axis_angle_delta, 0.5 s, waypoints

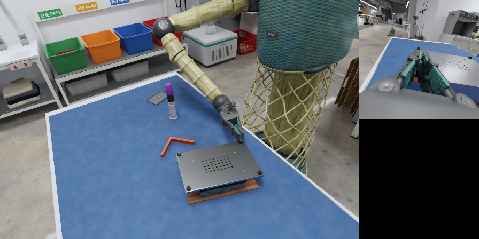R 578 175 130, 39 91 -9, 91 -40 -13, 6. Base. Camera 1186 671 831, -42 -67 -61, -81 58 -9

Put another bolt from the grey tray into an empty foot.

position: -0.5 -0.6 -0.4; rotation: 0.93 -0.38 0.00 12.2; gripper: 0.0
base: 0.0 0.0 0.0
